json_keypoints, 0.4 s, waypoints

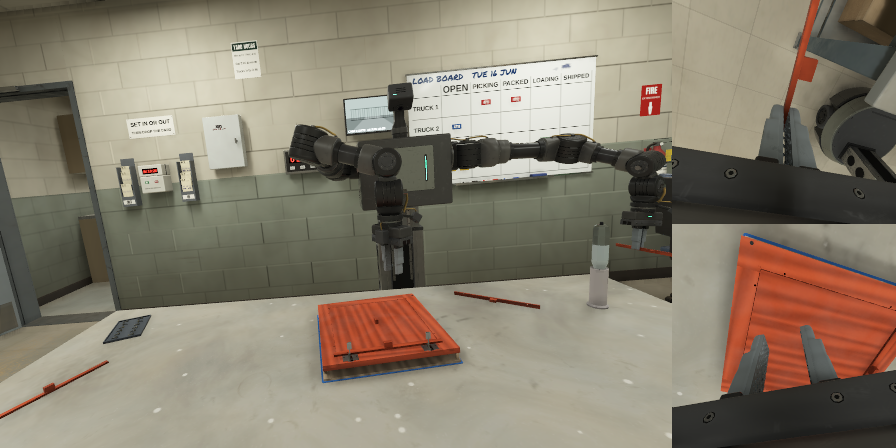R 520 -129 151, 1 -1 -100, 82 58 0, 34. L 280 761 78, 5 -12 -99, 14 -98 13, 4. Base. Camera 1363 -254 428, -99 -3 -16, -1 100 -9
{"right": {"points": [518.9, -128.5, 270.9, 497.6, -144.6, 150.9, 541.5, -113.7, 150.9]}, "left": {"points": [273.6, 775.4, 197.1, 281.5, 749.2, 79.6, 278.2, 772.5, 76.6]}, "base": [0.0, 0.0, 0.000]}

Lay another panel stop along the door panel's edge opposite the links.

{"right": {"points": [519.0, -128.6, 270.8, 497.7, -144.7, 150.8, 541.6, -113.8, 150.9]}, "left": {"points": [279.6, 657.4, 194.5, 297.2, 604.4, 87.8, 294.1, 622.8, 80.1]}}
